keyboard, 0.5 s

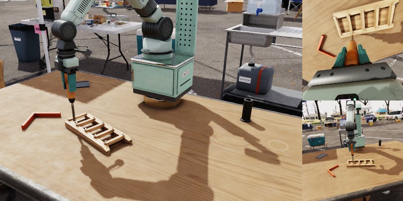R -326 409 1070, -1 100 -2, 69 -1 -73, 34. Camera 616, 0 40 92, 100 0 0

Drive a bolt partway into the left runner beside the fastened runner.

> d1 f2 w2 x34
